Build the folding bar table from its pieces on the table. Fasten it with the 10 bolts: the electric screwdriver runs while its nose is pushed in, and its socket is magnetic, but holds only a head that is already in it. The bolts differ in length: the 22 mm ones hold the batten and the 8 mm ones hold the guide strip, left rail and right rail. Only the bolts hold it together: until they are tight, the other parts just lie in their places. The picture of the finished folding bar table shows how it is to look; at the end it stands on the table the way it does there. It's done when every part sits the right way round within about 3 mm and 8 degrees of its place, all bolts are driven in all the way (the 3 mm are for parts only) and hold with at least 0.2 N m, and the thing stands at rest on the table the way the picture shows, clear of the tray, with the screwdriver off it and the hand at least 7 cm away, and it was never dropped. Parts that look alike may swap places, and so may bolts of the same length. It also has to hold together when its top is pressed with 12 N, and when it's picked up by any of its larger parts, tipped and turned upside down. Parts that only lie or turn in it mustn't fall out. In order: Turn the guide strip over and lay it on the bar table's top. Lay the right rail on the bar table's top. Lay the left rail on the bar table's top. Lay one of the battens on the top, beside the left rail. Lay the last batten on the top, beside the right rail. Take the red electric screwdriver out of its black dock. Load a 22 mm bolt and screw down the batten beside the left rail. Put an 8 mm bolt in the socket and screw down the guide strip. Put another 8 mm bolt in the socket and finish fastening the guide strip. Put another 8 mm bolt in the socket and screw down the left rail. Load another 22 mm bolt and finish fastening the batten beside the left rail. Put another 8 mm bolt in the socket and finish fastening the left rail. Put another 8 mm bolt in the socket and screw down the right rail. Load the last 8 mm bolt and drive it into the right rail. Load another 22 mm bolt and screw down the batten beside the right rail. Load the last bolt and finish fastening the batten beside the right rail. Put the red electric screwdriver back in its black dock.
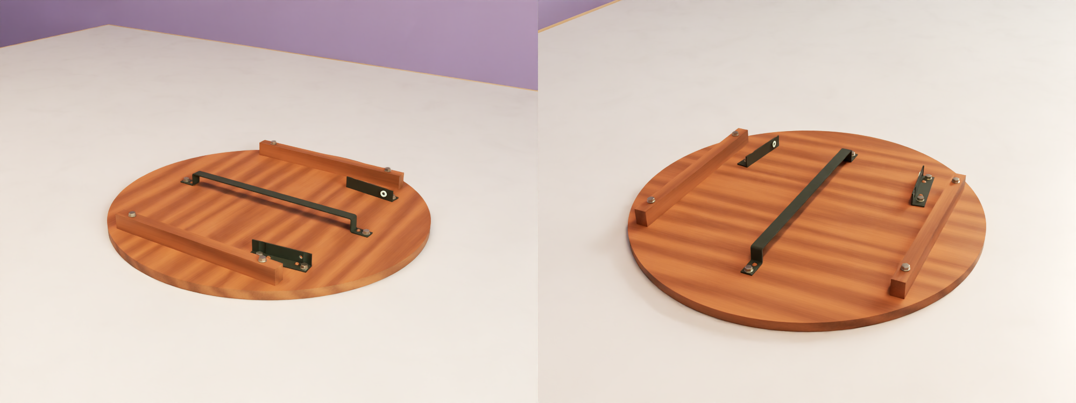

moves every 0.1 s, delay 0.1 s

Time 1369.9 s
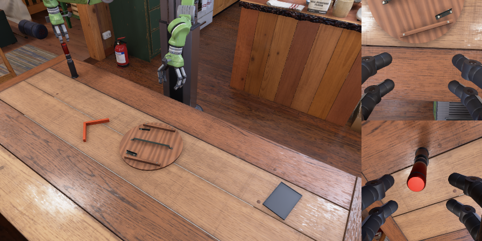C543 R323671616498600501558502418064t518460646i518540646m482539647r482460646e390620654 L487678506482595475417499556070t519543645i518457645m482457645r482543646e508631596

hold
hold
hold
hold
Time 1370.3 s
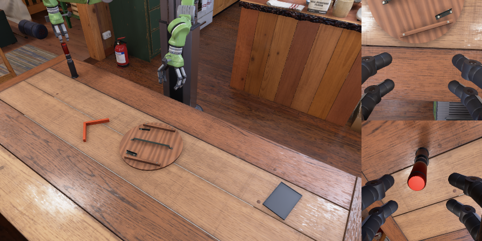C543 R323671616498600501557501418064t518460646i518540646m482539647r482460646e389619654 L487678506482595475417499556070t519543645i518457645m482457645r482543646e508631596

hold
hold
hold
hold
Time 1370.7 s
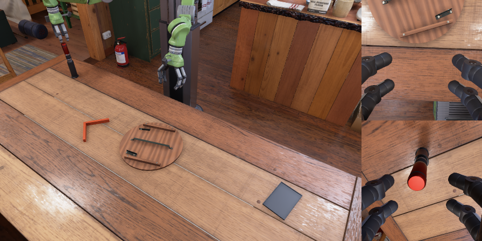C543 R323671616498600501557501418064t518460646i518540646m482539647r482460646e389619654 L487678506482595475417499556070t519543645i518457645m482457645r482543646e508631596

done
